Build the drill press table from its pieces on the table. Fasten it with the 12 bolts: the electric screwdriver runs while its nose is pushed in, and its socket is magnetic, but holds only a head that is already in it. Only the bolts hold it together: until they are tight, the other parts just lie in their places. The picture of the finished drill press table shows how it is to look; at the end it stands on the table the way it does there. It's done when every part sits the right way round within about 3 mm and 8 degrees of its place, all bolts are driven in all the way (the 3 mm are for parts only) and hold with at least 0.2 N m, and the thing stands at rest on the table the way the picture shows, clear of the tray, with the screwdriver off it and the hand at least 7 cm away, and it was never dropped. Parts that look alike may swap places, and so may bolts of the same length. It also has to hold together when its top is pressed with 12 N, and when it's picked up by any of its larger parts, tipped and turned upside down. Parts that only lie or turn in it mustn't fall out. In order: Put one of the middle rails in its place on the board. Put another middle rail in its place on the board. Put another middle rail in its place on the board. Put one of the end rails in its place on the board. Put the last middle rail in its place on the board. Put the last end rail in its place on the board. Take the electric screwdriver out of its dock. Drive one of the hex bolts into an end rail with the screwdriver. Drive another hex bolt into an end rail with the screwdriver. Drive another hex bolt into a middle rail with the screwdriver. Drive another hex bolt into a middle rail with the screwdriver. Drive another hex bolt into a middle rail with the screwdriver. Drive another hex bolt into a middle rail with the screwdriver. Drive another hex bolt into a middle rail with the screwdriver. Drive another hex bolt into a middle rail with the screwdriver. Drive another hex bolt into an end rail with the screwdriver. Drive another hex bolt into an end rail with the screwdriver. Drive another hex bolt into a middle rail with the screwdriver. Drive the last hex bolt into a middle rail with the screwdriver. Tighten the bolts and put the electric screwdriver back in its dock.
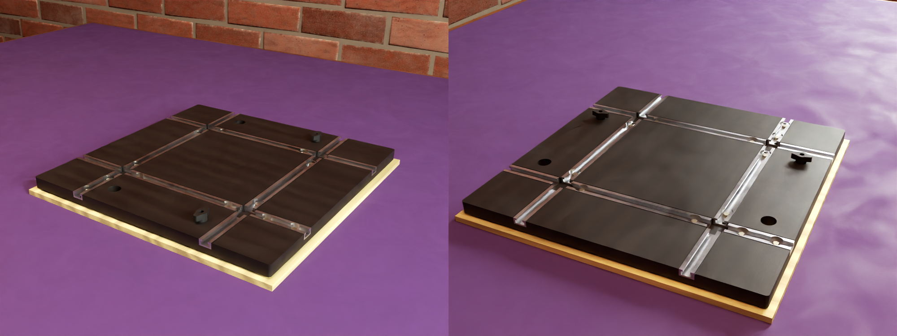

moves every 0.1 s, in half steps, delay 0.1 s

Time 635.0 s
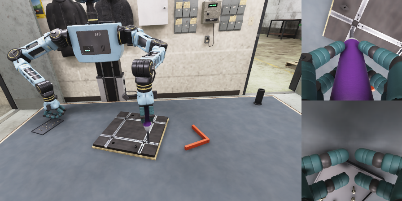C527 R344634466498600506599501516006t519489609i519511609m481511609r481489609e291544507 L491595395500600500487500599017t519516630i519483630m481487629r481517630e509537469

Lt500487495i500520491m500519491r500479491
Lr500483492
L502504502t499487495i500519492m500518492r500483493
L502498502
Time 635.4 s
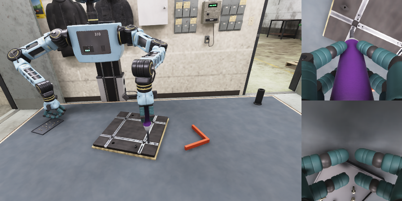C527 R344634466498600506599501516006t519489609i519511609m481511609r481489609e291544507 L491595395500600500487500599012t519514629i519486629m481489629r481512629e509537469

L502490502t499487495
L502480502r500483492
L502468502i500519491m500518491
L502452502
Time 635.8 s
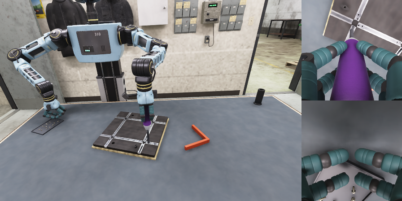C527 R344634466498600506599501516006t519489609i519511609m481511609r481489609e291544507 L491594395500600500487500599011t519514630i519486630m481489629r481511629e509536469

L501446504
L499452504
L501466504
hold
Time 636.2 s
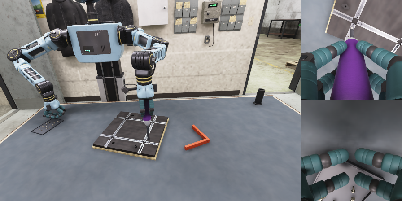C527 R344634466498600506599501516006t519489609i519511609m481511609r481489609e291544507 L491587395500600500487500599011t519514630i519486630m481490629r481511629e510534469

hold
hold
hold
hold
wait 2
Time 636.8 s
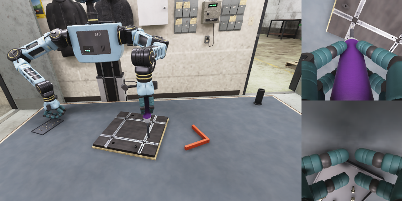C527 R344634466498600506599501516006t519489609i519511609m481511609r481489609e291544507 L492585395500600500487500599011t519514630i519486630m481490629r481511629e510533469

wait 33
Li501520491r501484492
Li501520491r501484492
Lm501518491r501484492
Li501519491m501518491
Li501519491m501518491
Li501519491m501518491
Li501519491m501518491r501484492
Li501519491m501518491r501484492
Li501519491m501518491r501484492
Lr501484492
Lr501484492
Lr501484492
Lr501484492
Lr501484492
Lr501484492
Lr501484492
Lm501518490r501484492
Lm501518490r501484492
Lm501518490r501484492
Lr501484492
Lr501484492
Li501519490r501484492
Li501519490r501484492
Li501519491m501518491r501484493
Li501519491m501518491r501484492
Li501519491m501518491r501484492
Li501519491m501518491r501483492
Li501519491m501518491r501483492
Li501519491m501518491r501483492
Li501519491m501518491r501484492
Li501519491m501518491r501484492
Li501519491m501518491r501484492
Li501519491m501518491r501484492
Li501519491m501518491r501484492
Li501519491m501518490r501484492
Li501519491m501518490r501484492
Li501519491m501518491r501484492
Li501519491m501518491r501484492
Li501519491m501518491r501484492
Li501519491m501518490r501484492
Li501519491m501518490r501484492
Li501519491m501518490r501484492
Li501519491m501518491r501484492
Li501519491m501518491r501484492
Li501519491m501518491r501484492
Li501519491m501518490r501484492
Li501519491m501518490r501484492
Li501519491m501518490r501484492
Li501519491m501518491r501484492
Li501519491m501518491r501484492
Li501519491m501518491r501484492
Li501519491m501518490r501484492
Li501519491m501518490r501484492
Li501519491m501518490r501484492
Li501519491m501518491r501484492
Li501519491m501518491r501484492
Li501519491m501518491r501484492
Li501519491m501518490r501484492
Li501519491m501518490r501484492
Li501519491m501518490r501484492
Li501519491m501518490r501484492
Li501519491m501518491r501484492
Li501519491m501518491r501484492
Li501519491m501518490r501484492
Li501519491m501518490r502484492
Li502519491m501518490r502484492
Li502519491m501518490r502484492
Li502519491m502518491r502484492
Li502519491m502518491r502484492
Li502519491m502518490r502484492
Li502519491m502518490r502484492
Li502519491m502518490r502484492
Li502519491m502518490r502484492
Li502519491m502518491r502484492
Li502519491m502518491r502484492
Li502519491m502518490r502484492
Li502519491m502518490r502484492
Li502519491m502518490r502484492
Li502519491m502518490r502484492
Li502519491m502518491r502484492
Li502519491m502518491r502484492
Li502519491m502518490r502484492
Li502519491m502518490r502484492
Li502519491m502518490r502484492
Li502519491m502518490r502484492
Li502519491m502518491r502484492
Li502519491m502518491r502484492
Li502519491m502518490r502484492
Li502519491m502518490r502484492
Li502519491m502518490r502484492
Li502519491m502518490r502484492
Li502519491m502518490r502484492
Li502519491m502518491r502484492
Li502519491m502518491r502484492
Li502519491m502518490r502484492
Li502519491m502518490r502484492
Li502519491m502518490r502484492
Li502519491m502518490r502484492
Li502519491m502518490r502484492
Li502519491m502518491r502484492
Li502519491m502518491r502484492
Li502519491m502518490r502484492
Li502519491m502518490r502484492
Li502519491m502518490r502484492
Li502519491m502518490r502484492
Li502519491m502518490r502484492
Li502519491m502518490r502484492
Li502519491m502518490r502484492
Li502519491m502518491r502484492
Li502519491m502518491r502484492
Li502519491m502518490r502484492
Lt498487494i502519491m502518490r502484492
Li502519491m502518490r502484492
Li502519491m502518490r502484492
Li502519491m502518490r502484492
Li502519491m502518490r502484492
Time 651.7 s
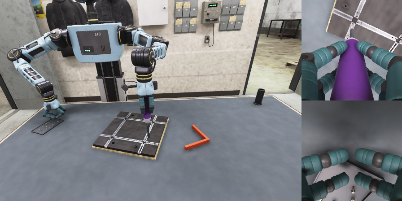C527 R344634466498600506599501516006t519489609i519511609m481511609r481489609e291544507 L492585395500600500487500599011t519514630i519486630m481490629r481512629e510533469

Li502519491m502518490r502484492
Li502519491m502518490r502484492
Li502519491m502518490r502484492
Li502519491m502518490r502484492
Li502519491m502518490r502484492
Li502519491m502518490r502484492
Li502519491m502518490r502484492
Li502519491m502518490r502484492
Lt499487494i502519491m502518490r502484492
Li502519491m502518490r502484492
Li502519491m502518490r502484492
Li502519491m502518490r502484492
Li502519491m502518490r502484492
Li502519491m502518490r502484492
Li502519491m502518490r502484492
Li502519491m502518490r502484492
Li502519491m502518490r502484492
Li502519491m502518490r502484492
Li502519491m502518490r502484492
Li502519491m502518490r502484492
Li502519491m502518490r502484492
Li502519491m502518490r502484492
Li502519491m502518490r502484492
Li502519491m502518490r502484492
Li502519491m502518490r502484492
Li502519491m502518490r502484492
Li502519491m502518490r502484492
Li502519491m502518490r502484492
Li502519491m502518490r502484492
Li502519491m502518490r502484492
Li502519491m502518490r502484492
Li502519491m502518490r502484492
Li502519491m502518490r502484492
Li502519491m502518490r502484492
Li502519491m502518490r502484492
Li502519491m502518490r502484492
Li502519491m502518490r502484492
Li502519491m502518490r502484492
Li502519491m502518490r502484492
Li502519491m502518490r502484492
Li502519491m502518490r502484492
Li502519491m502518490r502484492
Li502519491m502518490r502484492
Li502519491m502518490r502484492
Li502519491m502518490r502484492
Li502519491m502518490r502484492
Li502519491m502518490r502484492
Li502519491m502518490r502484492
Li502519491m502518490r502484492
Li502519491m502518490r502484492
Li502519491m502518490r502484492
Li502519491m501518490r502484492
Li502519491m501518490r502484492
Li501519491m501518490r502484492
Li501519491m501518490r502484492
Li501519491m501518490r501484492
Li501519491m501518490r501484492
Li501519491m501518490r501484492
Li501519491m501518490r501484492
Li501519491m501518490r501484492
Li501519491m501518490r501484492
Li501519491m501518490r501484492
Li501519491m501518490r501484492
Li501519491m501518490r501484492
Li501519491m501518490r501484492
Li501519491m501518490r501484492
Li501519491m501518490r501484492
Li501519491m501518490r501484492
Li501519491m501518490r501484492
Li501519491m501518490r501484492
Li501519491m501518490r501484492
R500496502 L498494510i501519491m501518490r501484492
R500490502 L496490520i501519491m501518490r501484492
R500480502 L495484536i501519491m501518490r501484492
R500470502 L491478553i501519491m501518490r501484492
R495464493500504500500 L489474573i501519491m501518490r501484492e550494543
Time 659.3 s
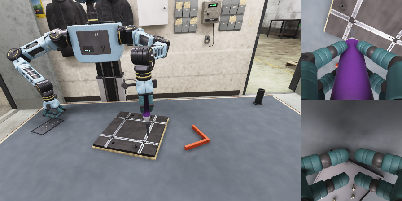C527 R344632466498600506599501516006t519489609i519511609m481511609r481489609e291543507 L491584398500600500487500599011t519514630i519486630m481490629r481512629e512533471

R490460480502510500500 L485472593i501519491m501518490r501484492
R482464459504520499500 L482470607i501519491m501518490r501484492
R473472441506526499500 L482470613i501519491m501518490r501484492
R467488426506532499500 L484470615i501519491m501518490r501484492
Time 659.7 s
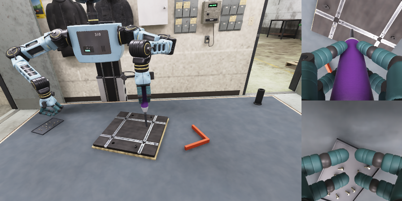C527 R342626462498600507600501509006t519489609i519511609m481511609r481489609e290541507 L488580413501600499487501599011t519514630i519486630m481490629r481511629e522533480

R464502419508536500500 L484472617i501519491m501518490r501484492
R467516426506534499500 L483474619i501519491m501518490r501484492
R472526439506530501500 L483478619i501519491m501518491r501484493
R480532457502522500500 L485482611i501519491m501517491r501484493
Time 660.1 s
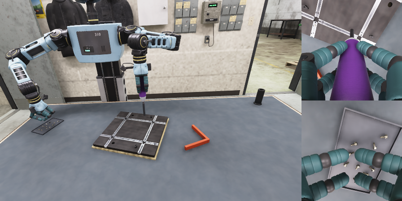C527 R336627449501599512599500490006t519489609i519511609m481511609r481489609e293543502 L486576431501600498487502599011t519514630i519486630m481490629r481511629e530530492

R489532475 L488486598i501519491m501517491r501485493
R494528491 L490488576i501519491m501518491r501485493
R498522498 L492492556i501519491m501518490r501485492
R498514500 L497494536i501519491m501518490r501485492
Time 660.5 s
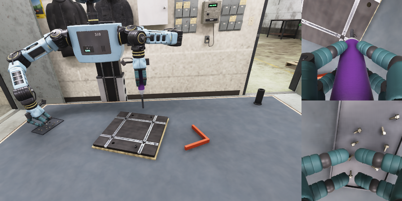C527 R335632444502599513598501483006t519489609i519511609m481511609r481489609e296546498 L484574446501600499487501599011t519514630i519486630m481490629r481511629e536526502

Li501519491m501517491r501485493
Li501519491m501517491r501485493
R500500502 L499496504i501519491m501518491r501485493
Li501519491m501518491r501485493
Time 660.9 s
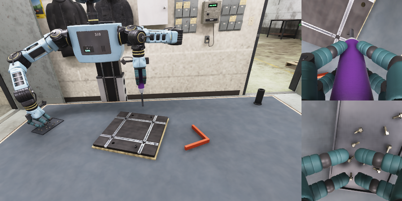C527 R334634444501599513598501483006t519489609i519511609m481511609r481489609e296547498 L484574450500600500487500599011t519514630i519486630m481490629r481511629e536525505

Li501519491m501518491r501485493
Li501519491m501517491r501485493
Li501519491m501517491r501485493
Li501519491m501517491r501485493
Li501519491m501518491r501485493
Li501519491m501518491r501485493
Li501519491m501517491r501485493
Li501519491m501517491r501485493
Li501519491m501517491r501485493
Li501519491m501518491r501485493
Li501519491m501518491r501485493
Li501519491m501517491r501485493
Li501519491m501517491r501485493
Li501519491m501517491r501485493
Li501519491m501518491r501485493
Li501519491m501518491r501485493
Li501519491m501517491r501485493
Li501519491m501517491r501485493
Li501519491m501517491r501485493
Li501519491m501518491r501485493
Li501519491r501485493
Li501519491r501485493
Li501519491r501485493
Li501519491r501485493
Li501519491r501485493
Li501519491r501485493
Lt500487495i501519491r501485493
Li501519491r501485493
Li501519491r501485493
Li501519491m501517491r501484493
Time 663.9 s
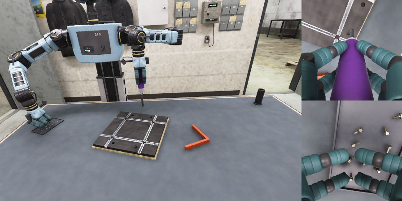C527 R334634444501599513598501483006t519489609i519511609m481511609r481489609e296547498 L484573450500600500487500599011t520513630i519486630m481491629r481511629e536525505

Li501519491m501517491r501484493
Lt499487494m501517490r501484492
Li501519491m501517490r501484492
Lm501517490r501484492
Li501519491m501517491r501484493
Li501519491m501517491r501484493
Li501519491m501517491r501484493
Li501519491m501517491r501484492
R500500500500504500500 Li501519491m501517491r501484492
R499500496500512500500 Li501519491m501517491r501484492
R500504492500516500500 Li501519491m501517491r501484492
R499506494 Li501519491m501517491r501484492
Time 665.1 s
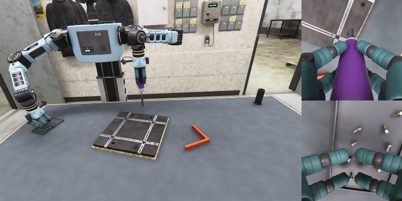C527 R334634444502599513598501479006t519489609i519511609m481511609r481489609e297547498 L484573450500600500487500599011t520513630i519486630m481491629r481511630e536525505

R498510498 Li501519491m501517491r501484492
R500510500500502500500 Li501519491m501517491r501484492
R500510502 Li501519491m501517491r501484492
R500508502 Li501519491m501517491r501484492
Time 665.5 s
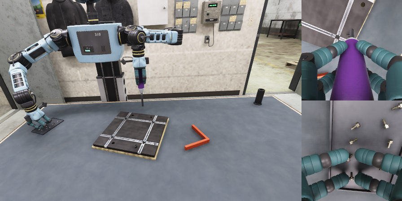C527 R334635443502599513597501475006t519489609i519511609m481511609r481489609e297548497 L484573450500600500487500599011t520513630i519486630m481491629r481511630e536525505

Li501519491m501517491r501484492
Li501519491m501517491r501484492
Li501519491m501517491r501484492
R500500502i500499499m500499499r500501499 Li501519491m501517491r501484492
Rt500502499i500496498m500496498r500504498 Li501519491m501517491r501484492
Rm500497498r500503498 Li501519491m501517491r501484492
